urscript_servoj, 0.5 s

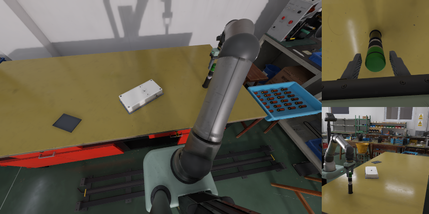R joints 30 39 -3 67 2 75 -32, 571 -324 185, -1 0 -100, 0 -100 0, 56. Torso joints 405. Base. Camera 2 139 644, 55 -9 -83, -16 -99 0
servoj([0.5172, 0.6752, -0.0541, 1.1665, 0.0350, 1.3049, -0.5655])
rq_move(125)
set_torso([0.405])
set_base([0.000, 0.000, 0.0000])

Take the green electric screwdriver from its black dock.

servoj([0.5160, 0.7049, -0.0524, 1.2448, 0.0371, 1.1965, -0.5667])
set_base([0.000, 0.000, 0.0001])
